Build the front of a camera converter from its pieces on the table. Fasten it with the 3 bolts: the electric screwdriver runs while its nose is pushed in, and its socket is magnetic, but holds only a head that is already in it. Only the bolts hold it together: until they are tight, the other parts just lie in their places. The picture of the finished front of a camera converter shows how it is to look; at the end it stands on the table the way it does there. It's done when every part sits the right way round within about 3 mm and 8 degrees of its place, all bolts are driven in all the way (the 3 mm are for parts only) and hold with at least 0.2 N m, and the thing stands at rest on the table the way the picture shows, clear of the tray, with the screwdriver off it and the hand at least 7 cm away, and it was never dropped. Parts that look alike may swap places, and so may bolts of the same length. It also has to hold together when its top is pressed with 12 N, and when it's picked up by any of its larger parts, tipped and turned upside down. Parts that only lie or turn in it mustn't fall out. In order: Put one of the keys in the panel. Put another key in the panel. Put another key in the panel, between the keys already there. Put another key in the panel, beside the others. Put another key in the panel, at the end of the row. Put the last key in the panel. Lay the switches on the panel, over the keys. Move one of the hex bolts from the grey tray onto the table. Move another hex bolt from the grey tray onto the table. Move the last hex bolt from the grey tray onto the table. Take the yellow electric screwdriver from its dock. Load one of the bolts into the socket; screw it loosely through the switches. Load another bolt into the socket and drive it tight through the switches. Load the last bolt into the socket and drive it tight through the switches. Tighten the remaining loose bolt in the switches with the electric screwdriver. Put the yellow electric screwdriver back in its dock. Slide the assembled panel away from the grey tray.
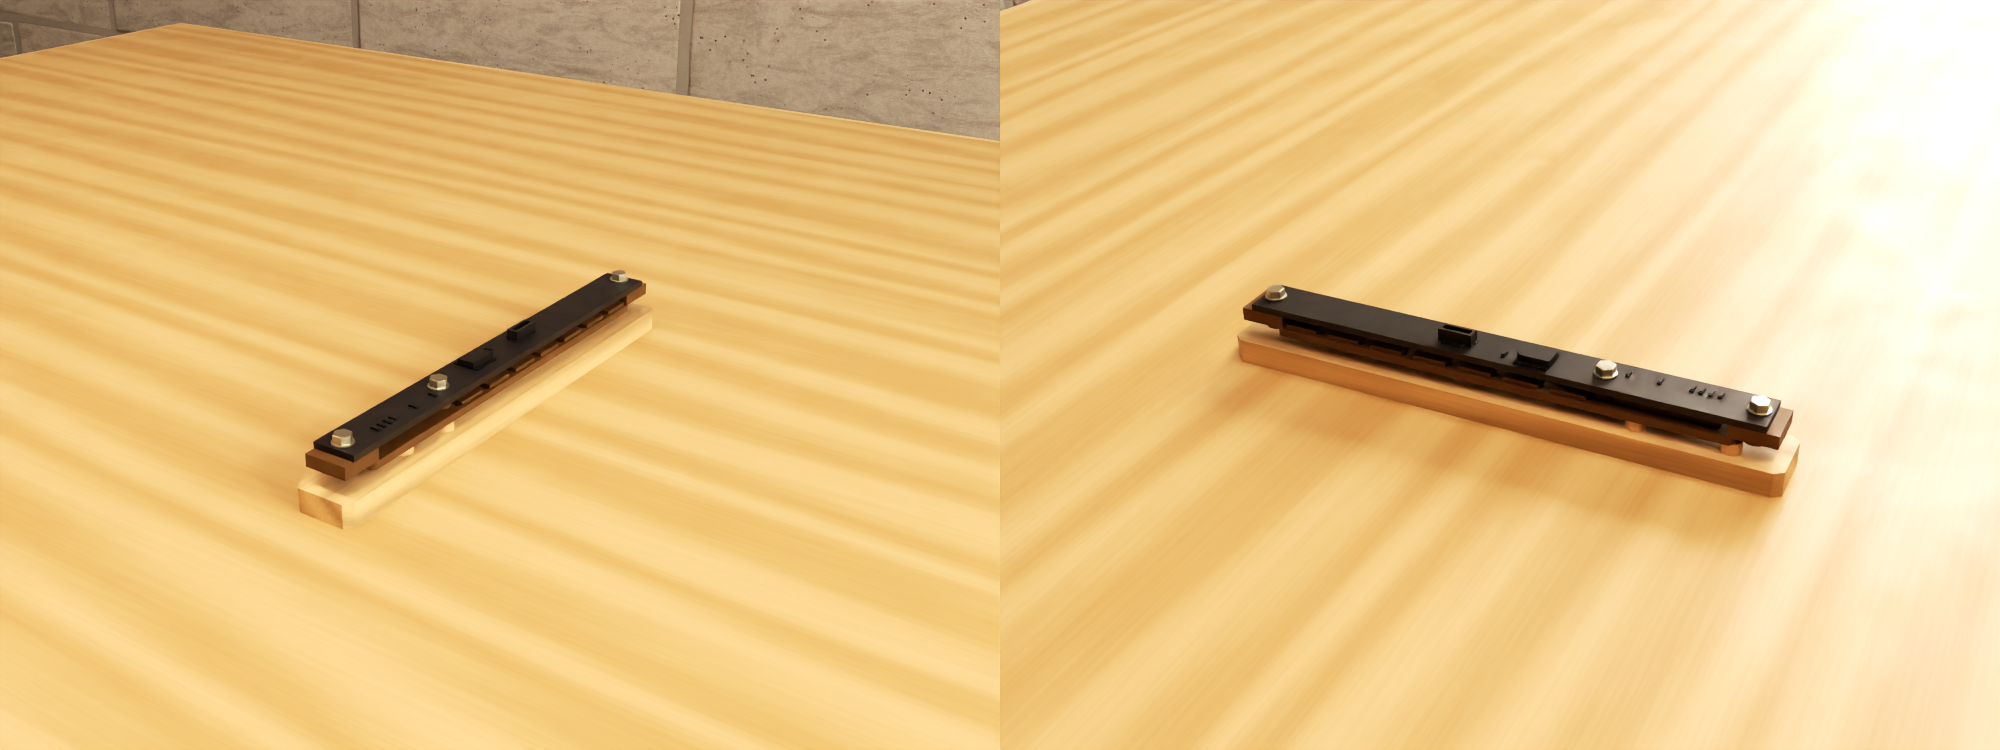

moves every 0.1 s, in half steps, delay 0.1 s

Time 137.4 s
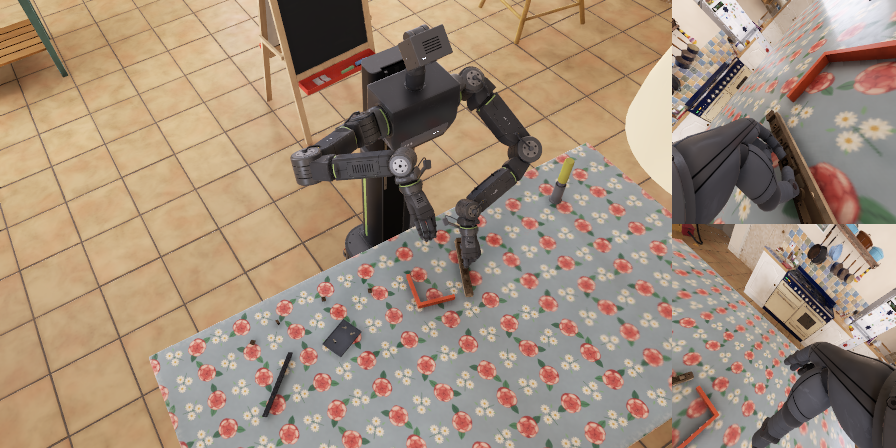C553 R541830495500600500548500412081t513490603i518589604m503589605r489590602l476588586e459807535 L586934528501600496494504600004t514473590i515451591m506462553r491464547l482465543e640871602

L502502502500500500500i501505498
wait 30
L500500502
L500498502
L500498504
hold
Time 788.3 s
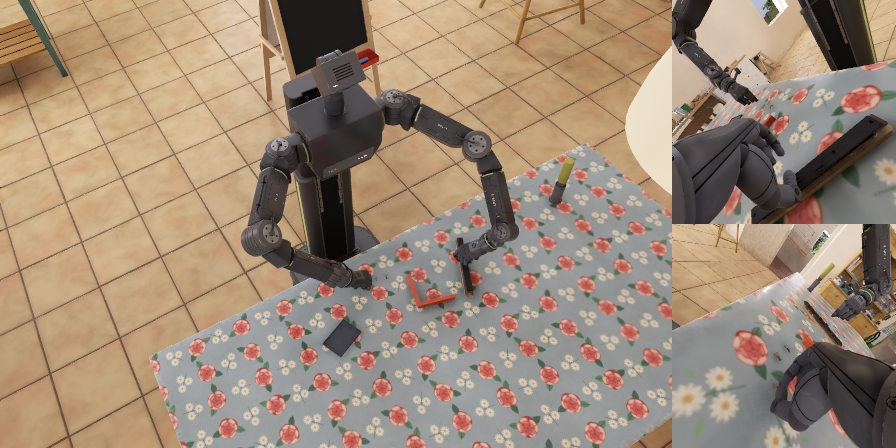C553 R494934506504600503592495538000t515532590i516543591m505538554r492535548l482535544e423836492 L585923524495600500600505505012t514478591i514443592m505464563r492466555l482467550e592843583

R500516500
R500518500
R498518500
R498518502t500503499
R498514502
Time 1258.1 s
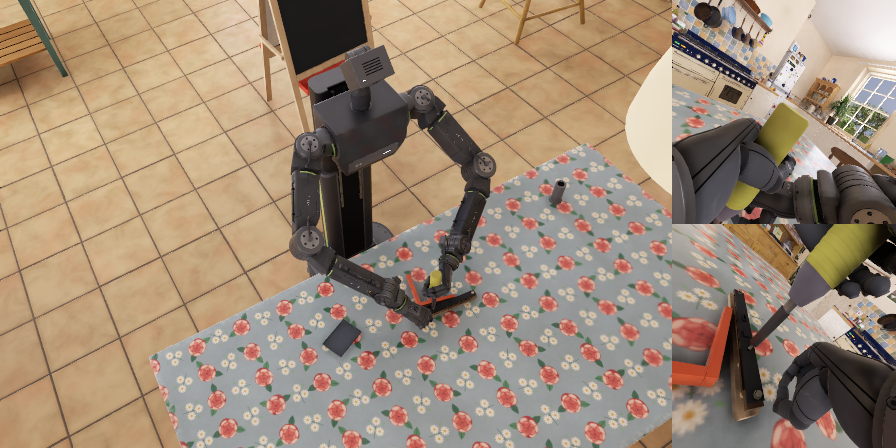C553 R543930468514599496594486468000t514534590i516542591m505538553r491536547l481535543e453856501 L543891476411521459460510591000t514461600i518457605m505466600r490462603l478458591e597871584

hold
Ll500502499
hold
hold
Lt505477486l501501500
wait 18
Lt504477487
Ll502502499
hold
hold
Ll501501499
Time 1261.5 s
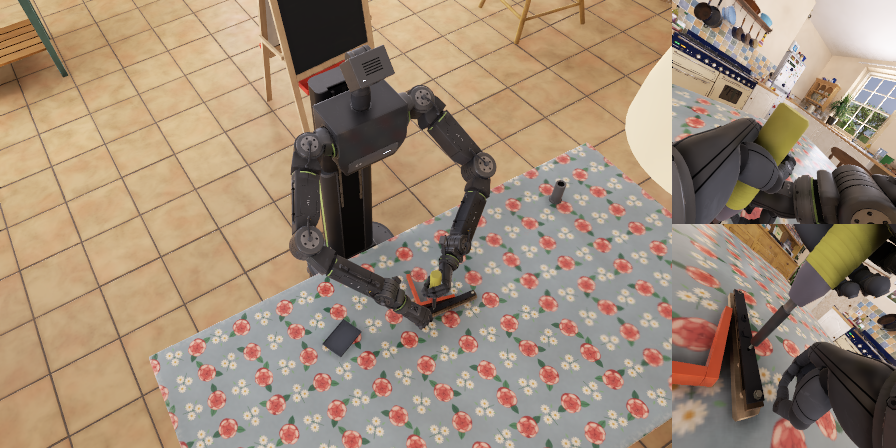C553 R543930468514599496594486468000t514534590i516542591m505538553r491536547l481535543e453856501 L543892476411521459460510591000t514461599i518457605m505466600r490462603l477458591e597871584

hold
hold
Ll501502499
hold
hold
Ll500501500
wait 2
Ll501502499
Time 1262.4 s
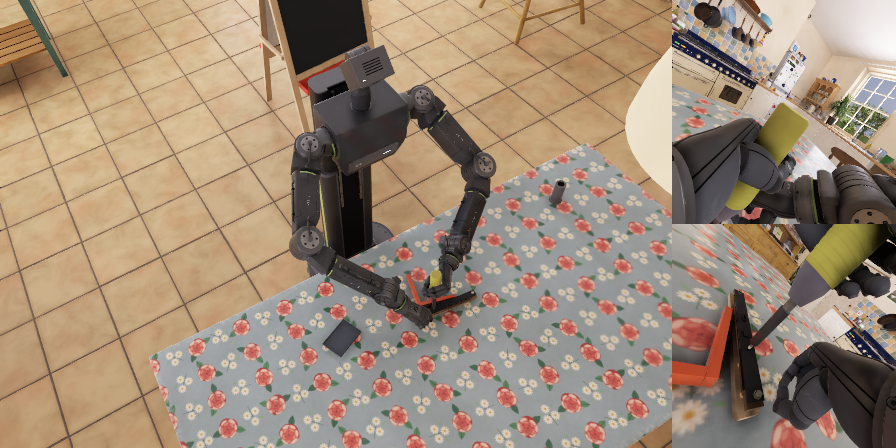C553 R543930468514599496594486468000t514534590i516542591m505538553r491536547l481535543e453856501 L543892476411521459460510591000t514461599i518457605m505466600r490462603l477458591e597871584

L500496502
hold
L500498502
L498500502
L498502502
L498502502
L500504504
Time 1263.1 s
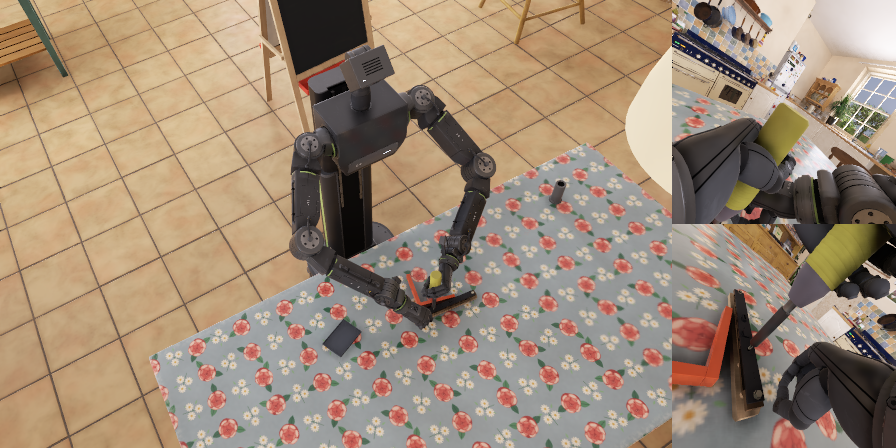C553 R543930468514599496594486468000t514534590i516542591m505538553r491536547l481535543e453856501 L543892475411521459460510591000t514461599i518457605m505466600r490462603l478459591e597871583

hold
L500502504
hold
Ll500501500
hold
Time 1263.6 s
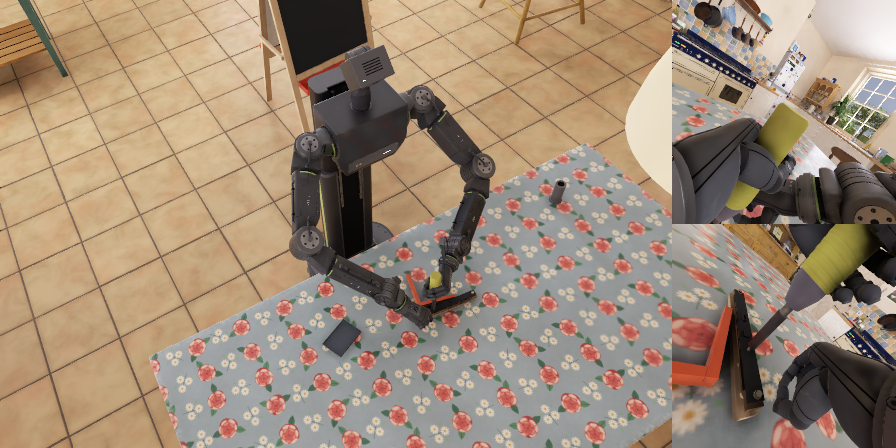C553 R543930468514599496594486468000t514534590i516542591m505538553r491536547l481535543e453856501 L543893475411521459460510591000t514461599i518457605m505466600r490462603l478459591e596871584

hold
Ll501502499
hold
hold
Ll501501500
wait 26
Lt505477487
hold
hold
hold
hold
hold
hold
hold
hold
hold
hold
hold
hold
hold
hold
hold
hold
hold
hold
hold
hold
hold
hold
hold
hold
hold
Ll502502499
hold
hold
Lt505477486l501501499
Ll500501499
hold
hold
hold
hold
hold
hold
hold
hold
L500500504l499500500
L500502504
L500504504
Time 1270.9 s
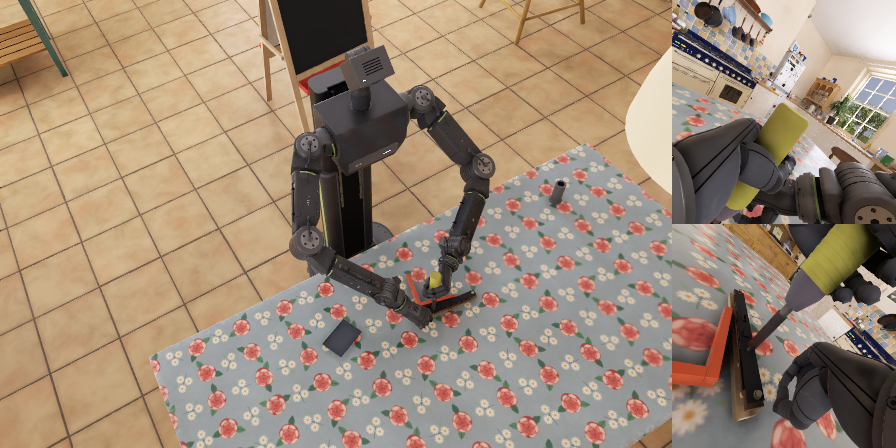C553 R543930468514599496594486468000t514534590i516542591m505538553r491536547l481535543e453856501 L543893475411521459460510591000t514461599i518457605m505466600r490462603l478459590e596872584

L500504504
L500506504l500501500
L500508504
L500508504
hold
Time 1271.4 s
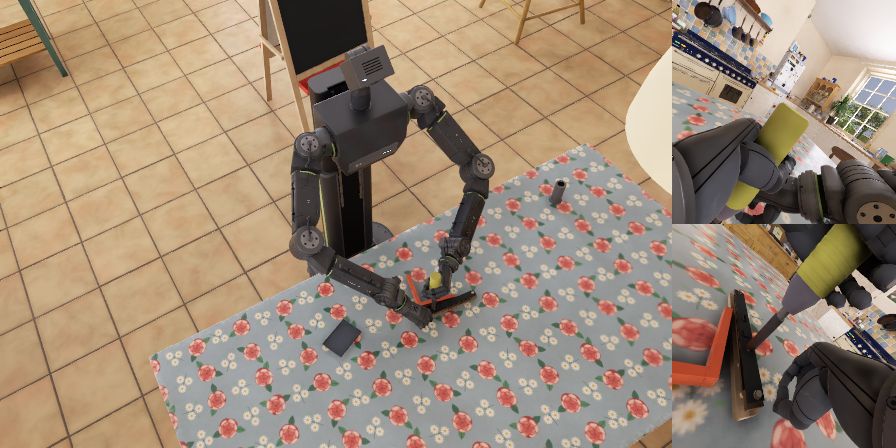C553 R543930468514599496594486468000t514534590i516542591m505538553r491536547l481535543e453856501 L543894476411521459460510591000t514461599i518457605m505466600r490462603l477458591e596872584

hold
hold
hold
hold
hold
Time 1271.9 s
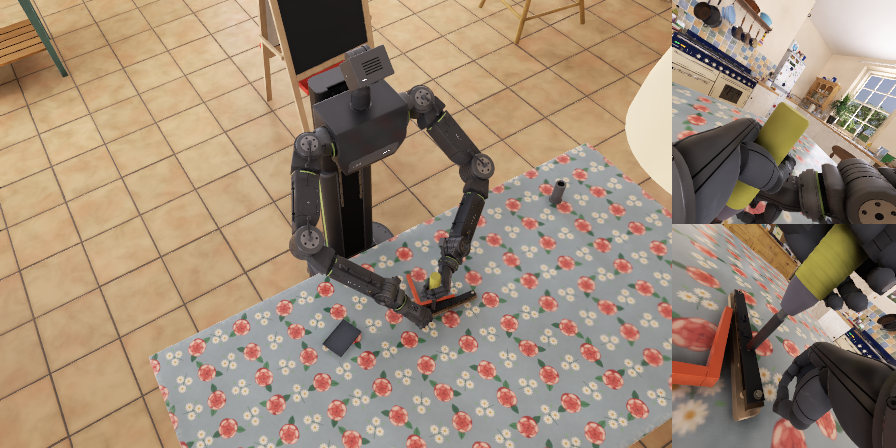C553 R543930468514599496594486468000t514534590i516542591m505538553r491536547l481535543e453856501 L543895476411522459460510591000t515461599i518457605m505466600r490462603l477458591e596872584

hold
hold
hold
hold
hold
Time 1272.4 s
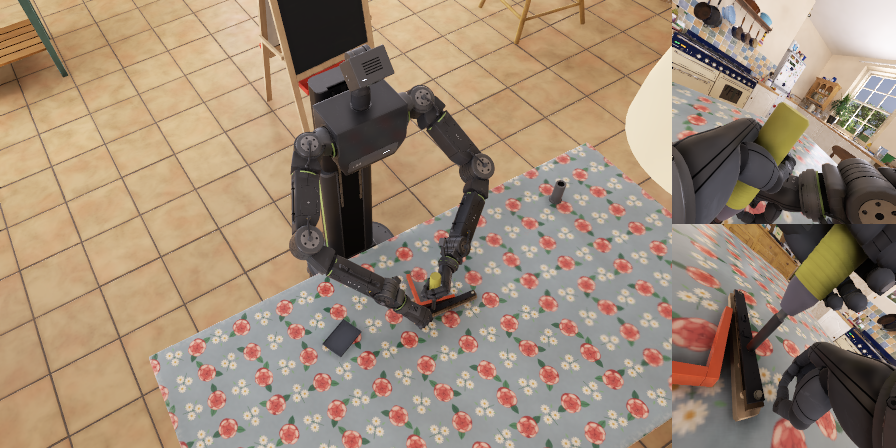C553 R543930468514599496594486468000t514534590i516542591m505538553r491536547l481535543e453856501 L543895476411522459460510591000t515461599i518457605m505466600r490462603l477458591e596872584

hold
hold
hold
hold
hold
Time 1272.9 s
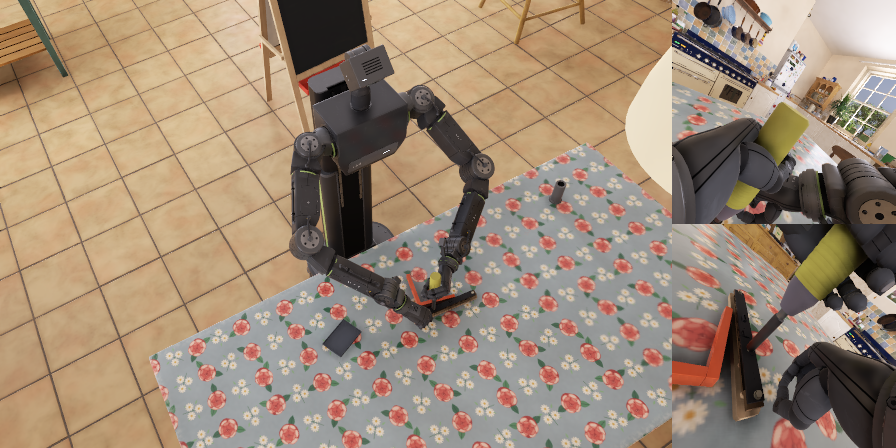C553 R543930468514599496594486468000t514534590i516542591m505538553r491536547l481535543e453856501 L543895476411522459460510591000t515461599i518457605m505466600r490462603l477458591e596872584

hold
hold
hold
L500502502
L500500502
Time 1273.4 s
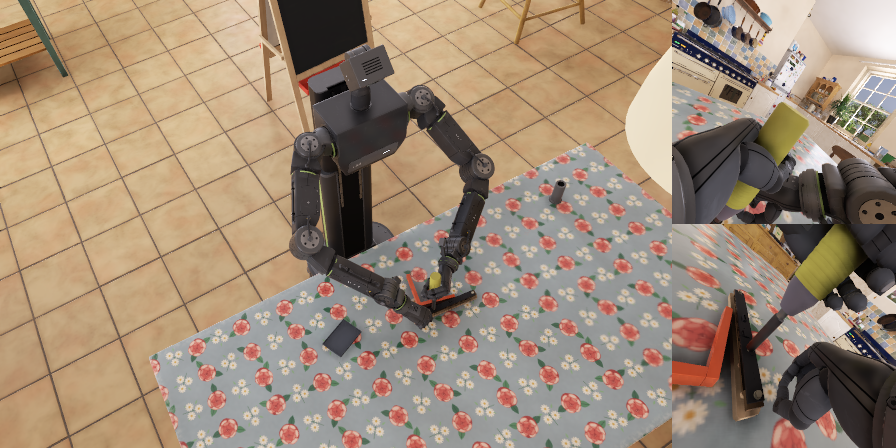C553 R543930468514599496594486468000t514534590i516542591m505538553r491536547l481535543e453856501 L543895476411522459460510591000t515461599i518457605m505466600r490462603l477458591e596872584

hold
L500500502
L500500502
Ll501501500
hold
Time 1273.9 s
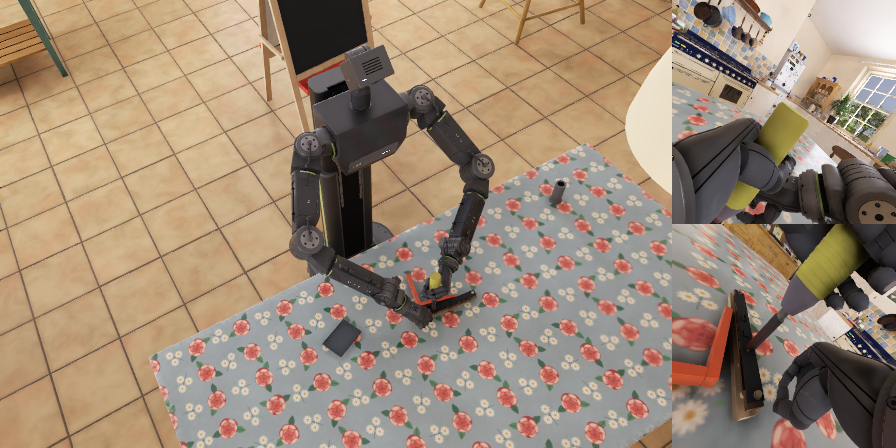C553 R543930468514599496594486468000t514534590i516542591m505538553r491536547l481535543e453856501 L543895476411522459460510591000t515461599i518457605m505466600r490462603l477458591e596872583

Ll500501500
hold
hold
hold
hold
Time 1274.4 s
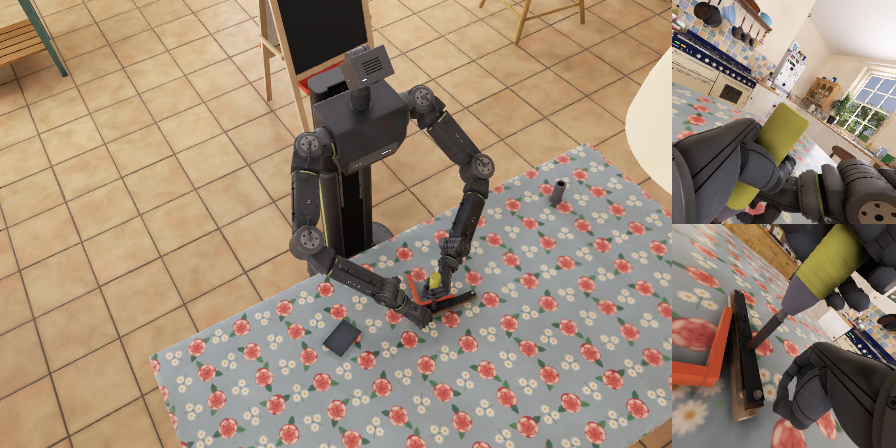C553 R543930468514599496594486468000t514534590i516542591m505538553r491536547l481535543e453856501 L543895476411522459460510591000t515461599i518457605m505466600r490462603l477458591e596872583

hold
hold
hold
hold
hold
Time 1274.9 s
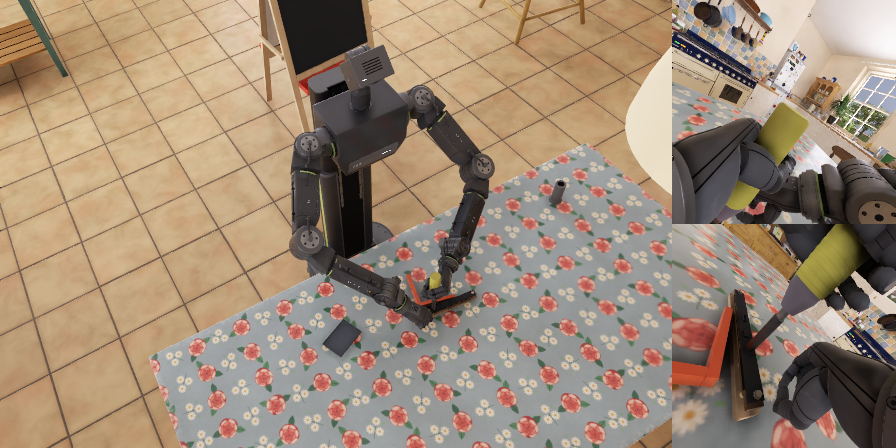C553 R543930468514599496594486468000t514534590i516542591m505538553r491536547l481535543e453856501 L543895476411522459460510591000t515461599i518457605m505466600r490462603l477458591e596872583

hold
hold
hold
hold
Ll501501500
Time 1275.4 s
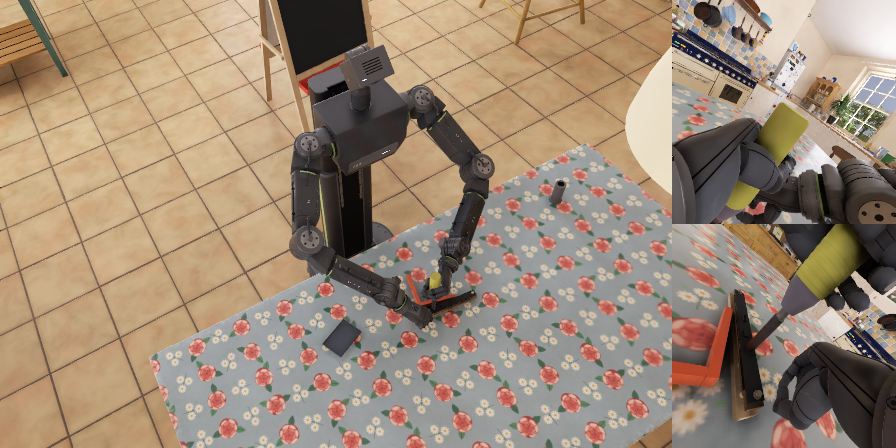C553 R543930468514599496594486468000t514534590i516542591m505538553r491536547l481535543e453856501 L543895476411522459460510591000t515461599i518457605m505466600r490462603l477458591e596872583

hold
hold
Ll501502499
hold
hold
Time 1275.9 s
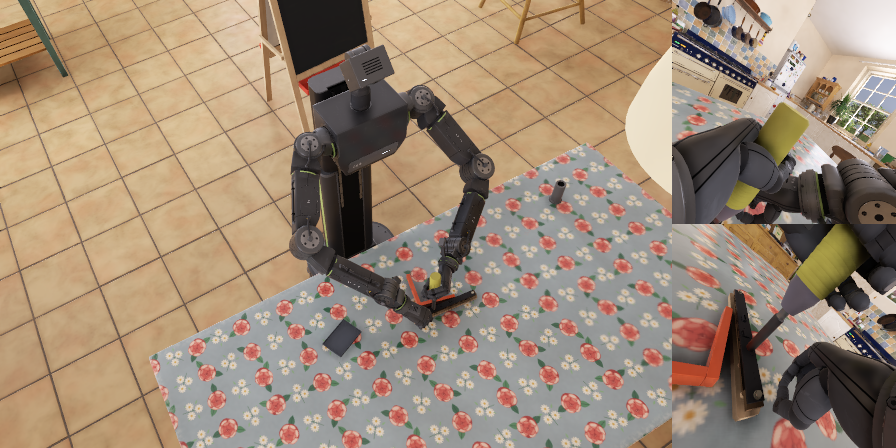C553 R543930468514599496594486468000t514534590i516542591m505538553r491536547l481535543e453856501 L543895476411522459460510591000t515461599i518457605m505466600r490462603l478458591e596872583

hold
Ll500501500
hold
hold
hold
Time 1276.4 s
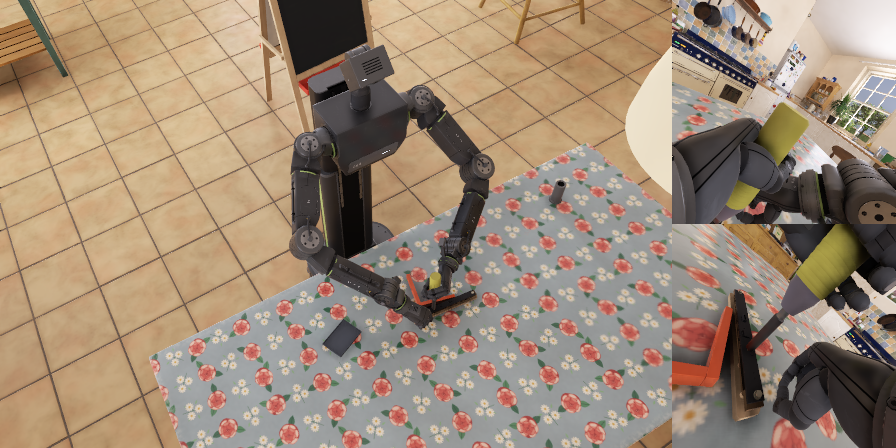C553 R543930468514599496594486468000t514534590i516542591m505538553r491536547l481535543e453856501 L543895476411522459460510591000t515461599i518457605m505466600r490462603l477458591e596872583

Ll501502499
hold
hold
hold
hold
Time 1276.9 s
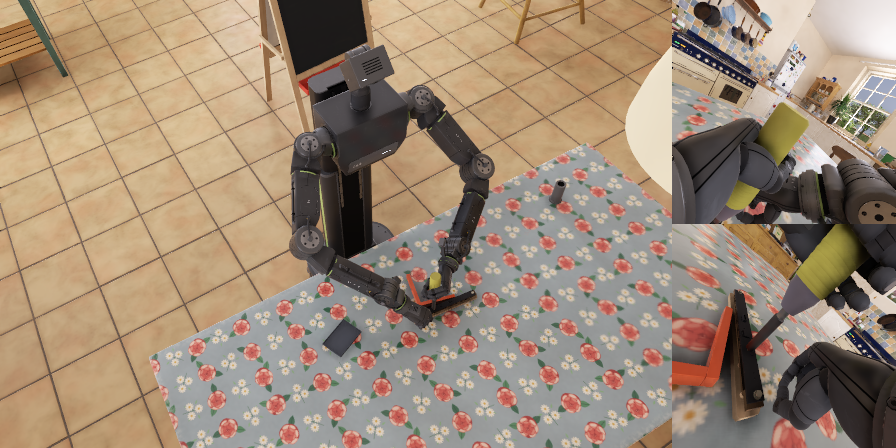C553 R543930468514599496594486468000t514534590i516542591m505538553r491536547l481535543e453856501 L543895476411522459460510591000t515461599i518457605m505466600r490462603l478458591e596872583

Ll500501500
hold
hold
hold
Ll501502499
